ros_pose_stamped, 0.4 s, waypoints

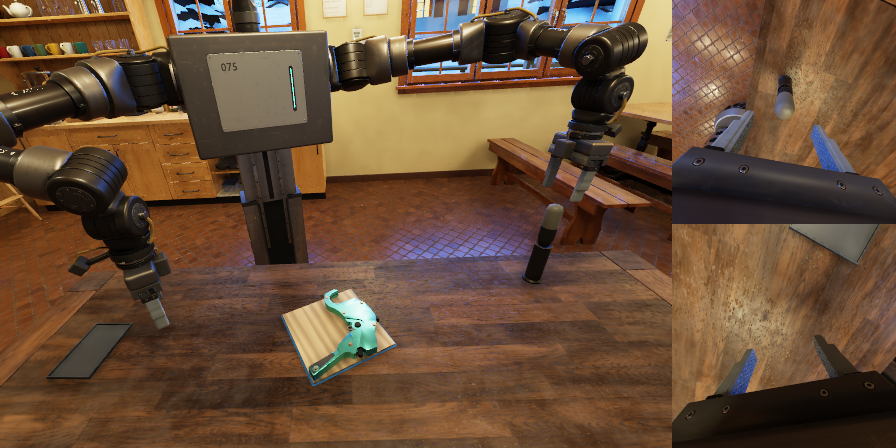R 389 -299 143, 0 0 -100, -97 -26 0, 80. L 486 623 272, -2 -6 -100, 97 -26 0, 80. Base. Camera 938 -85 572, -83 26 -49, 33 94 -5
right_pose: {position: {x: 0.3893, y: -0.2990, z: 0.1427}, orientation: {x: 0.794, y: -0.608, z: 0.002, w: 0.001}}
right_gripper: {position: 0.0800}
left_pose: {position: {x: 0.4863, y: 0.6225, z: 0.2721}, orientation: {x: 0.792, y: 0.610, z: -0.026, w: 0.020}}
left_gripper: {position: 0.0802}
base: {forward: 0.0000, left: 0.0000, turn_left: 0.000}

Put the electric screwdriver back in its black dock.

finished: true
